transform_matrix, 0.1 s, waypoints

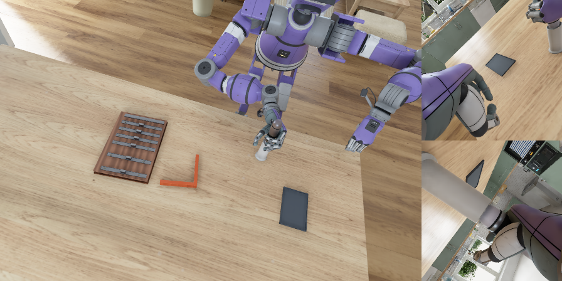R 630 -21 146, 91 -42 -6, 42 91 -4, 21, tips 29 23 126, 22 61 122, 5 57 113, -11 42 101. L 521 290 143, 0 0 -100, -94 34 0, 1, tips 17 -35 106, 19 -59 108, 6 -44 74, -10 -40 66. Base. Camera 1228 -155 902, -59 -5 -81, -26 96 13
right matrix: -0.071 0.419 0.905 0.630 -0.016 0.907 -0.421 -0.021 -0.997 -0.045 -0.057 0.146; gripper: 0.021; thumb: 0.029 0.023 0.126; index: 0.022 0.061 0.122; middle: 0.005 0.057 0.113; ring: -0.011 0.042 0.101
left matrix: -0.341 -0.940 -0.002 0.521 -0.940 0.341 -0.003 0.290 0.004 0.001 -1.000 0.143; gripper: 0.001; thumb: 0.017 -0.035 0.106; index: 0.019 -0.059 0.108; middle: 0.006 -0.044 0.074; ring: -0.010 -0.040 0.066
base: 0.000 0.000 0.000

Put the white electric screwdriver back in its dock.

right matrix: -0.069 0.424 0.903 0.630 -0.011 0.905 -0.425 -0.022 -0.998 -0.039 -0.058 0.146; gripper: 0.095; thumb: 0.017 -0.012 0.123; index: 0.021 0.104 0.124; middle: 0.004 0.103 0.126; ring: -0.012 0.100 0.123
left matrix: -0.341 -0.940 -0.002 0.522 -0.940 0.341 -0.003 0.289 0.004 0.001 -1.000 0.143; thumb: 0.018 -0.035 0.106; index: 0.019 -0.058 0.108; ring: -0.010 -0.040 0.065
